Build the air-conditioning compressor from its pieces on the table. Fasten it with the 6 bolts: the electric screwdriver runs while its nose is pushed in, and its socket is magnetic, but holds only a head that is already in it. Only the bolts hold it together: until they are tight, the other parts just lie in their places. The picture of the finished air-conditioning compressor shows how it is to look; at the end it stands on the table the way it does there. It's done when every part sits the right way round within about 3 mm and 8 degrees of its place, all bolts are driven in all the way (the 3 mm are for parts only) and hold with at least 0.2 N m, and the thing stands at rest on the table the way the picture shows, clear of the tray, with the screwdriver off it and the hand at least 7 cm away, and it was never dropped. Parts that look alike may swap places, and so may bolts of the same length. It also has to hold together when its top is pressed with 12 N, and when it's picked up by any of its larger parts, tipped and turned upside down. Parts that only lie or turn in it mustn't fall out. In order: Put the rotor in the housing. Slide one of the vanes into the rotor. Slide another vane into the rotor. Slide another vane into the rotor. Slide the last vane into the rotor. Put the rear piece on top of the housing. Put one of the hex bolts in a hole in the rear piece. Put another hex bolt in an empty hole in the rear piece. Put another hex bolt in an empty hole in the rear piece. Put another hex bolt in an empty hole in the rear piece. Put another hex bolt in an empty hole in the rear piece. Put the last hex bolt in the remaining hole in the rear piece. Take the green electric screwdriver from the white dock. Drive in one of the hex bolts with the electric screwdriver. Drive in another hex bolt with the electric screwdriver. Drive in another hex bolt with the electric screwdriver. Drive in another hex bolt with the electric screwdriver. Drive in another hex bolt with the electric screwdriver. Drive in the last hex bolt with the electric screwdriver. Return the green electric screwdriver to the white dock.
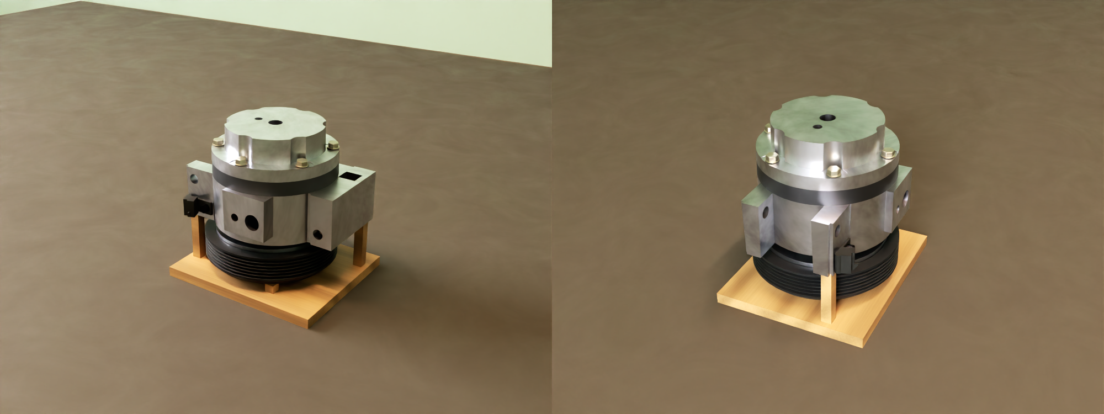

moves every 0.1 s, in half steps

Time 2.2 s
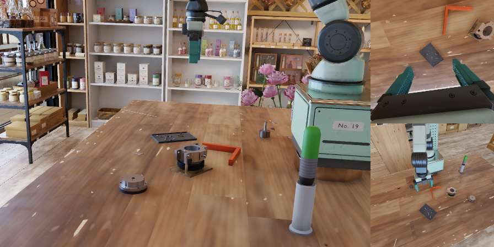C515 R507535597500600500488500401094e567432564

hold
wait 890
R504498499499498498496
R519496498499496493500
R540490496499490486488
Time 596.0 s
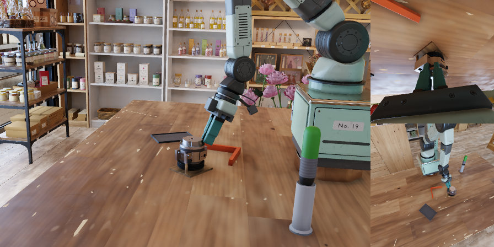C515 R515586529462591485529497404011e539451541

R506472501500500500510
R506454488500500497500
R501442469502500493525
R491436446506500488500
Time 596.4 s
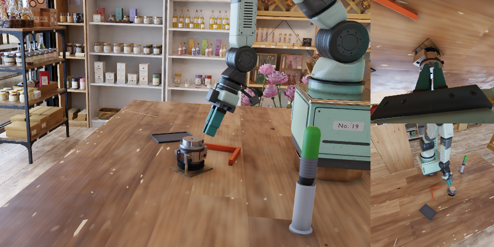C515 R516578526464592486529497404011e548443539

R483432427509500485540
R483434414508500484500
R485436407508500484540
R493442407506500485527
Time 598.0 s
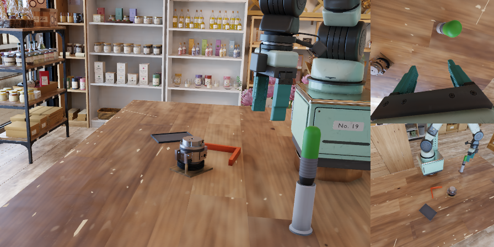C515 R543546452496600500529501404070e582433501

R601486456501500494500
R585496466501500494500e519496495
R561514475
R534528486500500497500
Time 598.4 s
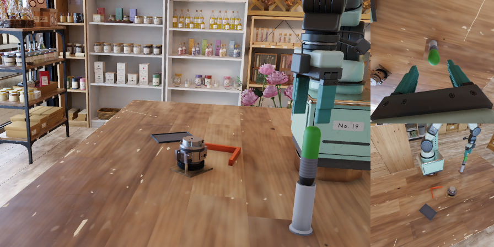C515 R560545445499600500529500404070e587432500

R512534496
R501526502
hold
R500502500
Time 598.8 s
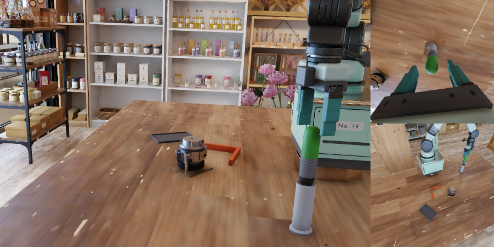C515 R563550444500600500529500404070e587434497

hold
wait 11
R500502500500500500496
R499512498
R499524498500500500489
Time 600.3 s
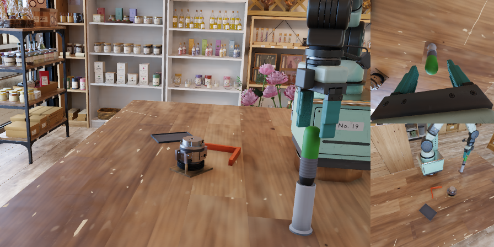C515 R563551443500600500529500404070e586435496

R498536501
R498542504500500500493
R498540504
R497534502500500500494
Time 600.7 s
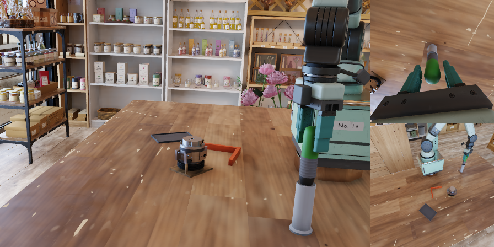C515 R562560444500600500529500404046e584438492

R497526502
R498518501
R498512501
R500508500
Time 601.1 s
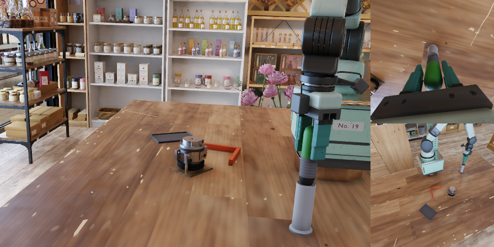C515 R562564444500600500529500404046e582440489

hold
R500500500
R500500500500500500460
R500500500500500500460
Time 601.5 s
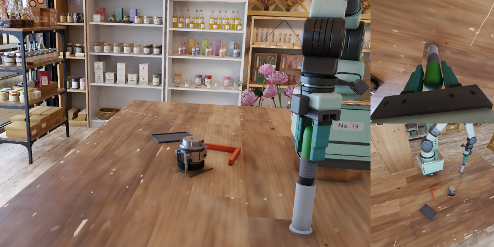C515 R562564444500600500529500404036e582440489

R500500500500500500460
R498500501500500500490
R498500504500500500490
R500500503503500500490
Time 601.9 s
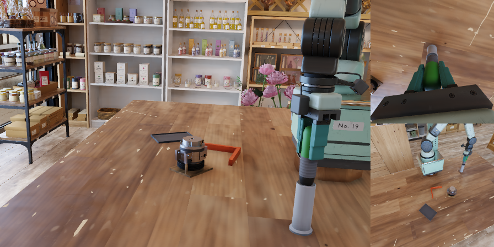C515 R562564444500600499529499404033e582440489

R500500503503500500500
hold
hold
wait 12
R497486502
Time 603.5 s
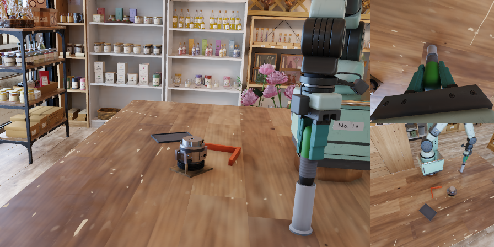C515 R562564444500600499529499404033e582440489

R497470502
R495440504
R497418502
R497400500
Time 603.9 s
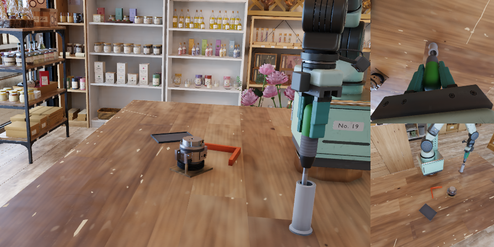C515 R561551445500600500529500404033e585435496

R500396497e517464558
R494394505
R482406516
R462434542
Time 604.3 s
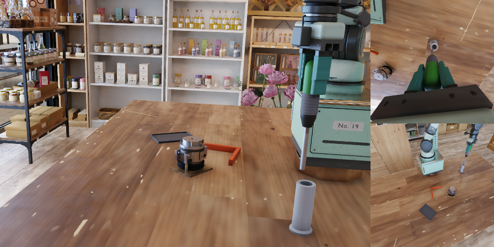C515 R560532446500600500529500404033e589428508

R440472570
R428494587
R426498591
R428500587
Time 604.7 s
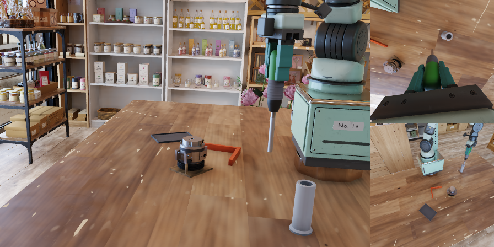C515 R544529465500600500529500404033e588425517

R428502590
R432502592
R437500595
R439500597
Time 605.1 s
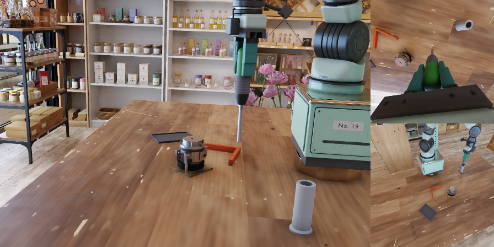C515 R530529484500600500529500404033e585424523

R440500595
R441504597
R444510597
R448514602
